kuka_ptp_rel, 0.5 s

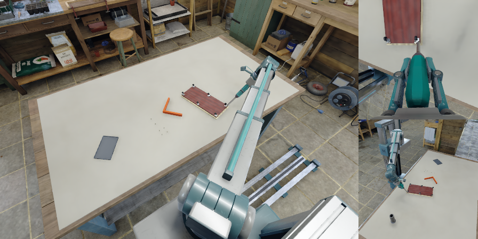R joints 62 86 165 165 22 -95 -76, 479 -619 141, 24 33 -91, 29 -92 -25, 28. Torso joints 680. Base. Camera 18 130 902, 51 -33 -79, -54 -84 0

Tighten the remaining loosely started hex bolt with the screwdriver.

PTP_REL {A1 -1.65, A2 1.03, A3 -7.1, A4 -7.1, A5 -3.75, A6 1.71, A7 1.45}
GRIP(0.0)
